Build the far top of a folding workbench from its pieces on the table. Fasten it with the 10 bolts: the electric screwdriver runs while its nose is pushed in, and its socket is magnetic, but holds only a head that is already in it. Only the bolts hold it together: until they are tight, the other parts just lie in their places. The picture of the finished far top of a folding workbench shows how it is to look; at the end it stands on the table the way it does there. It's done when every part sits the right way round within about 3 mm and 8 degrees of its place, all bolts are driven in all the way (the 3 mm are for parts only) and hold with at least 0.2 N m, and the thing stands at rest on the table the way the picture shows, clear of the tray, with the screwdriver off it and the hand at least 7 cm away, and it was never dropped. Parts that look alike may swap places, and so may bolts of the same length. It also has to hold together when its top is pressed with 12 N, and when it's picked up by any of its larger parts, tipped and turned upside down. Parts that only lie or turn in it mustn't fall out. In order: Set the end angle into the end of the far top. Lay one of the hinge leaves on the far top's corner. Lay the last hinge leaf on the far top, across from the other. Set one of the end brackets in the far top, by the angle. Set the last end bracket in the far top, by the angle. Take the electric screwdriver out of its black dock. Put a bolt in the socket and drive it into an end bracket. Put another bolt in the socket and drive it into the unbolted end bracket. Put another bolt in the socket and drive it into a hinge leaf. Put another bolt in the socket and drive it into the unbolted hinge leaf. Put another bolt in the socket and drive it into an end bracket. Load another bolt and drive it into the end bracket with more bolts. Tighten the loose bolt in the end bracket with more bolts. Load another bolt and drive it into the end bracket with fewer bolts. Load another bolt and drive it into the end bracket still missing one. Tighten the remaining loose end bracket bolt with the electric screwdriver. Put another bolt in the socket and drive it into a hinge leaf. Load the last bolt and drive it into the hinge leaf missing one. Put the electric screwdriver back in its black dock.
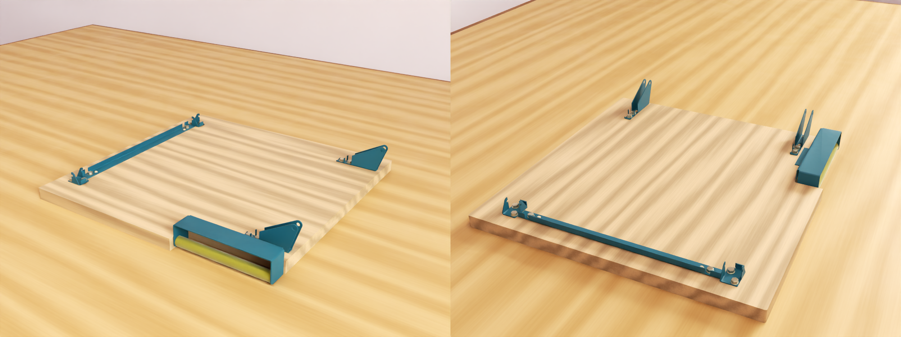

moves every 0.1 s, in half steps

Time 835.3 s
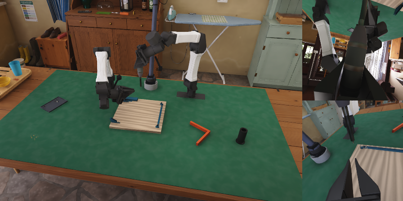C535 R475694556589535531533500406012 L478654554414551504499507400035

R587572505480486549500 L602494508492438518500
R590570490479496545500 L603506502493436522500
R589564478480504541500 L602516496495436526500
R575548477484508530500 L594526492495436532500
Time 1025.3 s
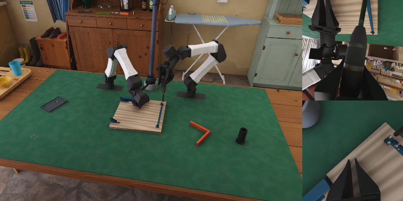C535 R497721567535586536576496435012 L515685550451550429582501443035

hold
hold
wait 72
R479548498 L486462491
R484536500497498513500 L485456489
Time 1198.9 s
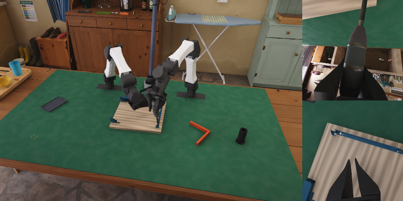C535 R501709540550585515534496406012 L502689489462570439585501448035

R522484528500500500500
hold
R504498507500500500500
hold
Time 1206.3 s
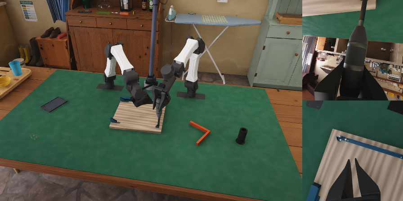C535 R504707543550585515534497406012 L507690495454553429585503447035

hold
hold
hold
hold
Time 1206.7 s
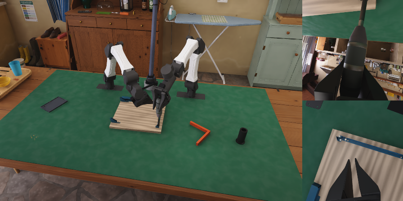C535 R504707543550585515534497406012 L507690495454553429585503447035

hold
hold
hold
hold
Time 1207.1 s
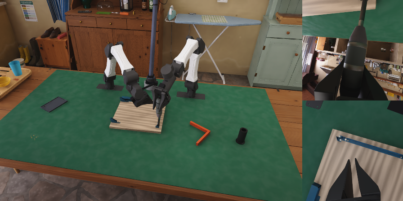C535 R504707543550585515534497406012 L507690495454553429585503447035

hold
hold
hold
hold
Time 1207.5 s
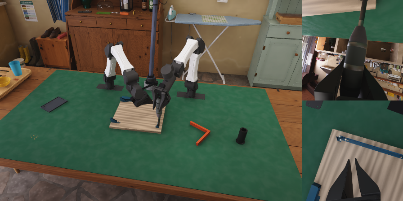C535 R504707543550585515534497406012 L507690495454553429585503447035

hold
hold
hold
hold
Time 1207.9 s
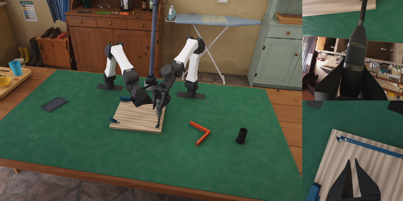C535 R504707543550585515534497406012 L507690495454553429585503447035

hold
R497500497498500502500 L503498503500500500500
R486506485497502507500 L505516505505500495500
R473514471495502515500 L514542515514500489500
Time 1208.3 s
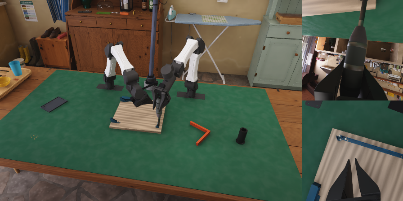C535 R503707543549586514533497406012 L506690495454554429585502447035

R455522453491502526500 L525580531527500482500
R444530443488502531500 L537610547537500473500
R443536447488502531500 L542630562545500470500
R454542459491500526500 L548636569548500467500
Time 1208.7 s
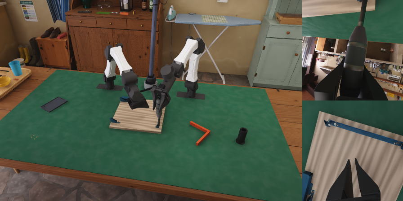C535 R495712535535593509533496406012 L507692495455555429585502447035

R470548474496500517500 L548638571
R485546487498500509500 L551638575
R492536493
R495526497 L559640575
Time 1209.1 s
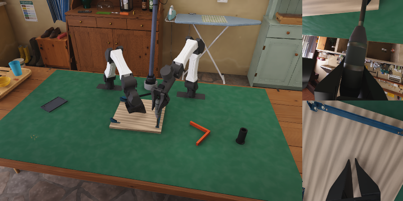C535 R492719531528596506533497406012 L505692494454554429585503447035

R496522499 L556636576
R494522501501500504500 L556634578547502463500
R489526505503500505500
R482530504504500509500
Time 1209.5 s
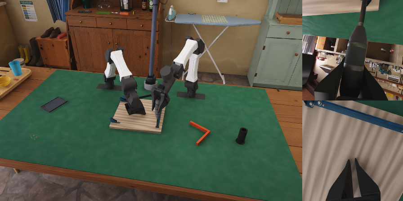C535 R491721531527596506533497406012 L505692494454554429585504448035

R481536508505500511500
R476544511507500515500
R474548512508502517500
R472550514
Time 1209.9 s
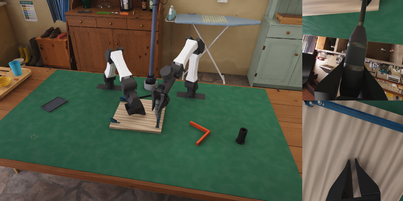C535 R491722532527596507534497406012 L505692494454554429585504448035

R472550512508502517500
R472550514
hold
hold
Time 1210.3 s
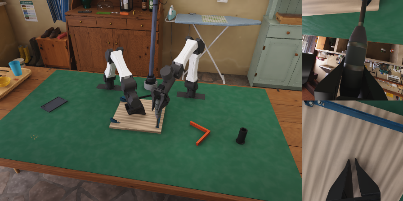C535 R491722531527596506533497406012 L505692494454554429585504448035

hold
hold
hold
L553630574
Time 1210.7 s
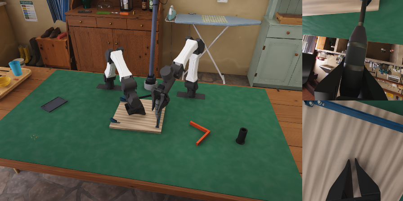C535 R491722531527596506533497406012 L505692494454554429585504448035

L543596554535502472500
L531552530519500484500
L516518515507500492500
L502486502496498499500
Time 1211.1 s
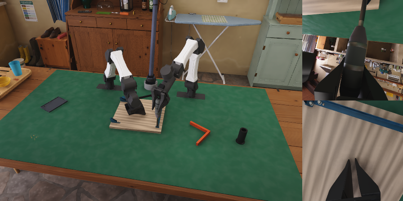C535 R491722531527596506533497406012 L505691494454553429585504448035

L496462493487494505500
L496438482479490509500
L492424475476488513500
L489412470474486514500
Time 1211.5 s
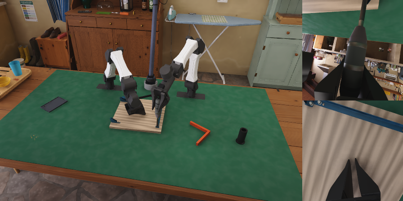C535 R491722531527596506533497406012 L505690494456552426587504451035

L489404470473490516500
L490396472471494517500
L491396475472496514500
L491396477476496513500
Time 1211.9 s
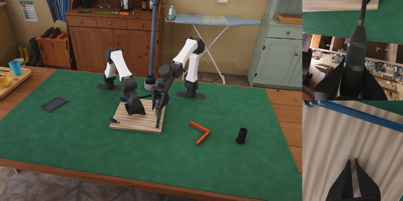C535 R491722532527596506533497406012 L506690494459552425589504454035

L497400478478496511500
L499400478480496511500
L496416480
hold
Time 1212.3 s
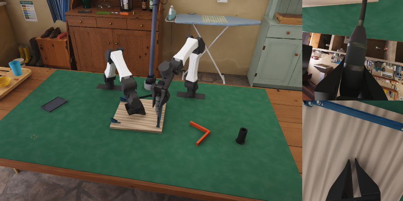C535 R491722532527596507533497406012 L506686494460552425589503455035

hold
L496440482484498510500
hold
hold
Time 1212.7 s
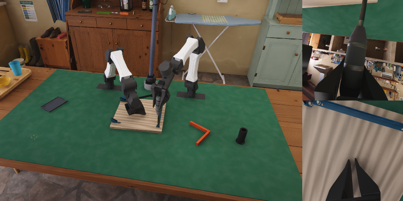C535 R491722532527596507533497406012 L507686494461553425589503455035

hold
hold
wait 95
R479540509505500515500 L487438478486500509500
R493520504502500508500 L476440473495506503500
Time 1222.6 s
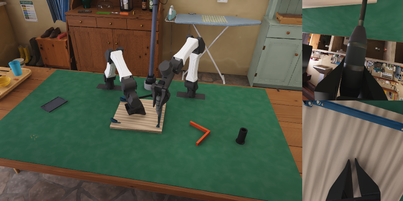C535 R491721532528596507534497406012 L507685494461555426589502455035

R500504498499502504500 L466442465503510497500
R501492496498502500500 L458444460513514493500
R503482495 L465454463513512493500
R503470497 L476468466503508497500
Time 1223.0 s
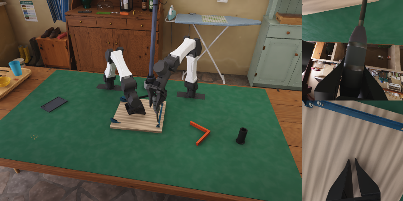C535 R492720532528596507533497406012 L502683491461568437586502449035

R508454498497500497500 L488480472497504503500
R514440507498500492500 L497486476
R533436528504498481500 L499484478
R554444552510498469500 L497484478
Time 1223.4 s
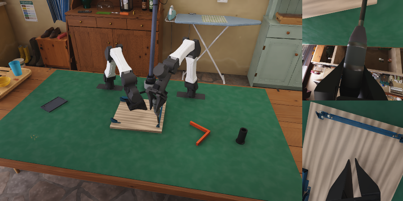C535 R495711534534594508533496406012 L503687489462569439585502448035

R561458562515498464500
R552474558514498468500 L492474483
R536484541509498477500
R519490522 L490466482486502509500
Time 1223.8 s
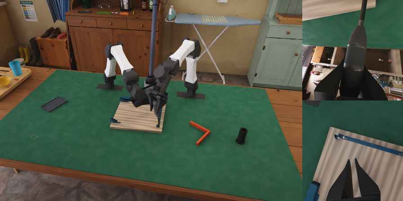C535 R504707543549586515534497406012 L504689490462570440585502448035

R508492510
hold
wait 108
L489464480486500509500
L487476478
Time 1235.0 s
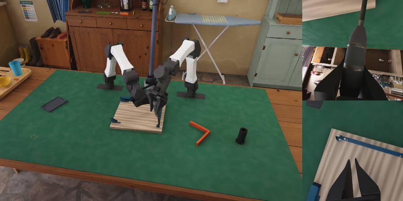C535 R504707544550585515534497406012 L504689490462570440585502448035

L487482478488500509500
L489482478
L488480482
L490480484489500506500
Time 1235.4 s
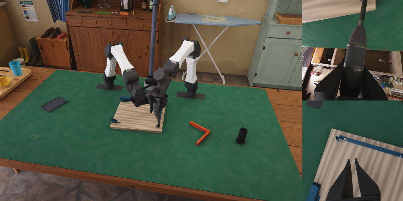C535 R504707544550585515534497406012 L503692490462570440585502448035

L495478485
L495472487
L496474493491500506500
L501476494
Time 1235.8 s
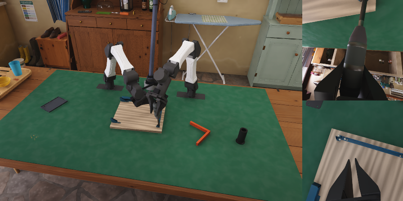C535 R504707544550585515534497406012 L504692490462570440585502448035

L499478496493500504500
L500482498
L505482505491500506500
L510480518482500512500
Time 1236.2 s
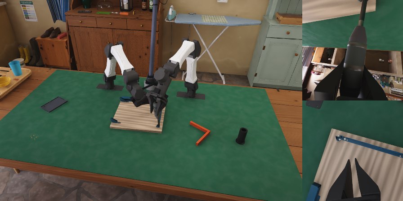C535 R504707544550585515534497406012 L504692490461569439585502448035

L515480530475502516500
L519478531471500519500
L516480527477500515500
L510484518
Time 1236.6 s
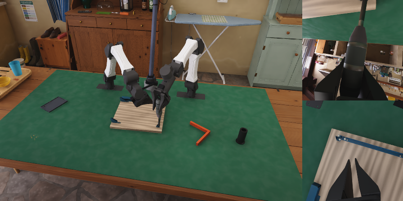C535 R504707544550585515534497406012 L506691495455556431585503447035

hold
hold
hold
hold
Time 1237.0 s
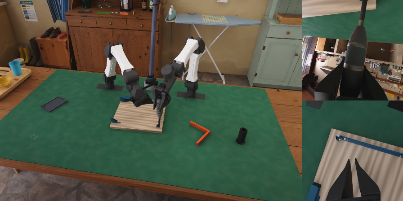C535 R504707544550585515534497406012 L507691495454554430585503447035

hold
hold
hold
hold
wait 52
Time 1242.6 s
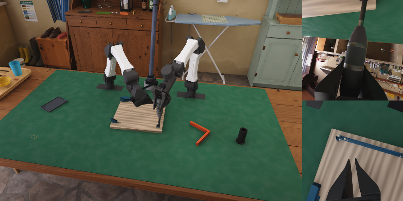C535 R504707544550585515534497406012 L507691495454554430585503447035

hold
hold
hold
hold
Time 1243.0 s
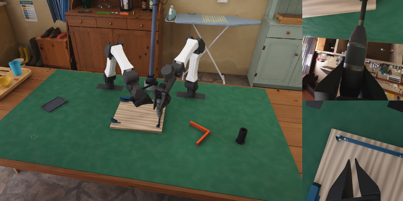C535 R504707544550585515534497406012 L507691495454554430585503447035

hold
hold
hold
hold
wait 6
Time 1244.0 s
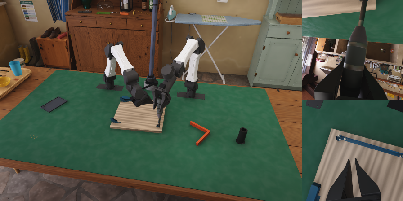C535 R504707544550585515534497406012 L507691495454555430585503447035

hold
hold
hold
hold
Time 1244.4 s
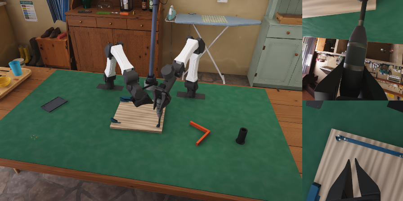C535 R504707544550585515534497406012 L507691495454555430585503447035

hold
hold
hold
hold
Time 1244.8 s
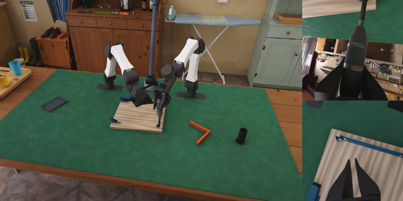C535 R504707544550585515534497406012 L507691495454555430585503447035

hold
hold
hold
hold
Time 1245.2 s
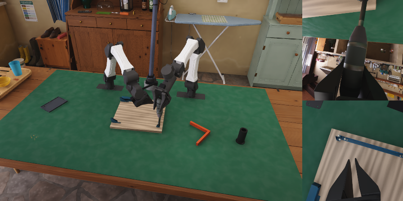C535 R504707544550585515534497406012 L507691495454555430585503447035

hold
hold
hold
hold
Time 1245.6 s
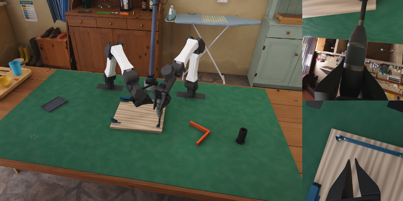C535 R504707544550585515534497406012 L507691495454555430585503447035

hold
hold
hold
hold
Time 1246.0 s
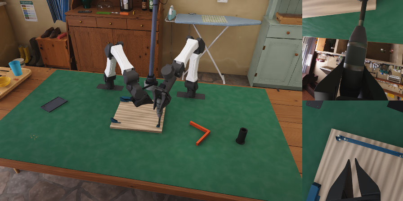C535 R504707544550585515534497406012 L507691495454555430585503447035

hold
hold
hold
hold
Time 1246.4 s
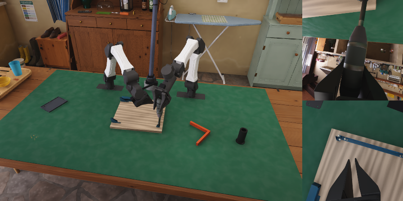C535 R504707544550585515534497406012 L507691495454555430585503447035

hold
hold
hold
hold
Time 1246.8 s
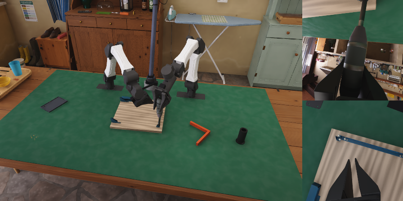C535 R504707544550585515534497406012 L507691495454554430585503447035

hold
hold
hold
R492502490499500504500 L501496506500500500500
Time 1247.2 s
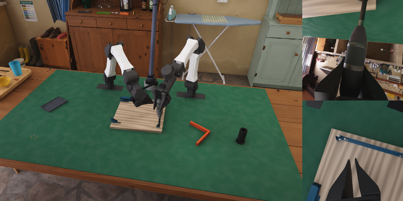C535 R504707543550585515534497406012 L507691495454555430585503447035

R476512473495502513500 L506514509505498497500
R457524454490502527500 L515544523514498489500
R437538436485502536500 L525578540527500482500
R438550440487502536500 L536604553536500476500
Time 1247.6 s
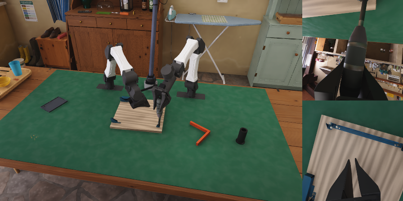C535 R496711536536593509533496406012 L507691495455555429585502448035

R454558457491502526500 L544626568545500470500
R474554477 L546634572548500467500
R489542488497500507500 L548636571
R495530495 L549636573
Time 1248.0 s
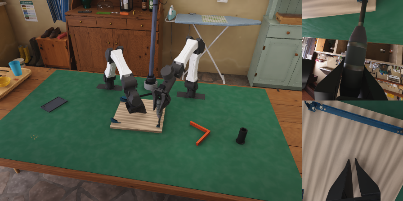C535 R492719532528596506533496406012 L507693495456556430585502447035

R496522499
R492524502503500503500
R487528505504500507500 L549636573
R486534509505500511500
